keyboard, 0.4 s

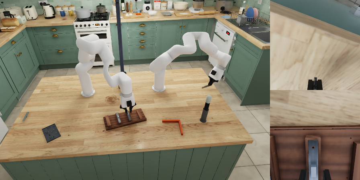R -77 942 1017, 1 100 0, 96 -1 29, 22. L 665 971 1390, -37 91 -17, 43 0 -90, 3. Camera 1028, -2 60 80, 100 3 0

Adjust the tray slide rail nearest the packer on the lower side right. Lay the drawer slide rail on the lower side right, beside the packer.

R> d9 r25 s3 i2 e14 l3 L> a46 r50 s22 k1 e8 j1 x3
